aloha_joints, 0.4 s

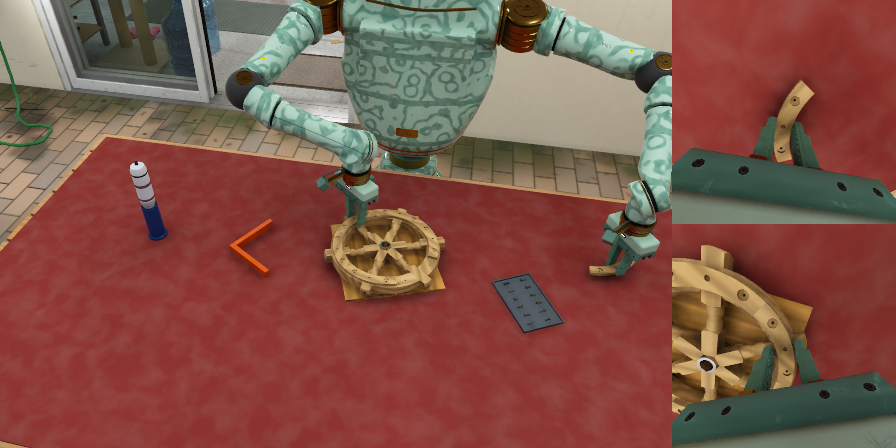R joints 81 27 -102 107 -137 91 -84, 407 -85 50, 0 1 -100, -63 -78 0, 30. L joints 77 75 -100 83 -111 70 -70, 417 531 28, 0 0 -100, -86 -52 0, 22. Torso joints 308. Base. Camera 1426 114 985, -71 -17 -68, -23 97 -1
[1.349, 1.315, -1.745, 1.446, -1.945, 1.216, -1.219, 0.20, 1.422, 0.475, -1.775, 1.862, -2.395, 1.587, -1.468, 0.27, 0.308, 0.000, 0.000, 0.000]

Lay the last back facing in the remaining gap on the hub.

[1.488, 1.324, -1.770, 1.601, -2.038, 1.361, -1.064, 0.00, 1.417, 0.474, -1.776, 1.855, -2.395, 1.582, -1.472, 0.27, 0.310, 0.000, 0.000, 0.000]
